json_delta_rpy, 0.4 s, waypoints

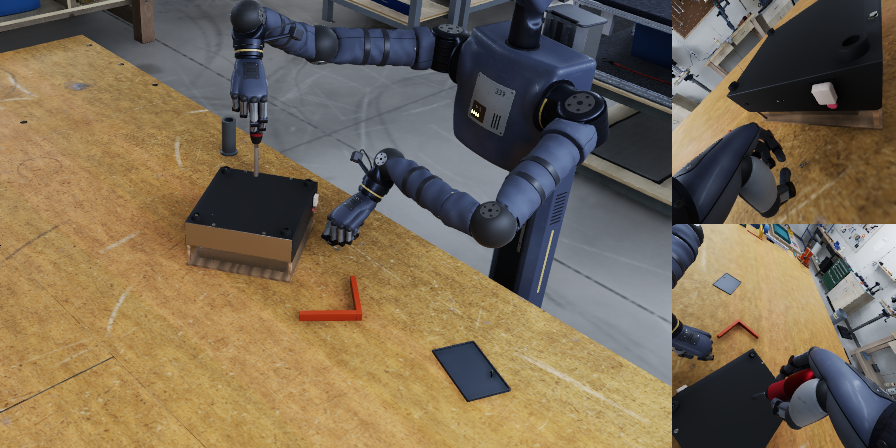R 657 -155 319, -4 -9 -100, 43 90 -9, 22, tips 15 29 124, 23 67 125, 6 66 124, -10 43 56, -22 42 51. L 497 -29 27, 0 0 -100, -100 0 0, 2, tips 18 -34 107, 18 -59 108, 6 -44 74, -10 -40 66, -21 -40 59. Base. Camera 1475 1273 1152, -49 -67 -55, -83 56 6

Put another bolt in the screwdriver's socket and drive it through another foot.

{"right": {"position": {"x": -0.4, "y": 0.0, "z": 1.4}, "grip": 0.08, "thumb": {"thumb_x": 1.1, "thumb_y": 18.0, "thumb_z": -6.0}, "index": {"index_x": -0.8, "index_y": -8.6, "index_z": -2.4}, "middle": {"middle_x": 0.5, "middle_y": -7.4, "middle_z": -2.5}, "ring": {"ring_x": 0.2, "ring_y": -0.2, "ring_z": 0.2}, "little": {"little_x": 0.4, "little_y": 0.0, "little_z": -0.1}}, "left": {"position": {"x": -0.9, "y": 1.0, "z": -0.2}, "rotation": {"roll": -0.1, "pitch": 0.0, "yaw": 3.4}, "thumb": {"thumb_x": 0.0, "thumb_y": 0.0, "thumb_z": 0.2}, "index": {"index_x": -0.1, "index_y": 0.1, "index_z": -0.1}, "middle": {"middle_x": 0.1, "middle_y": 0.3, "middle_z": 0.0}, "ring": {"ring_x": -0.1, "ring_y": -0.4, "ring_z": -0.7}, "little": {"little_x": 0.2, "little_y": 0.0, "little_z": 0.1}}}
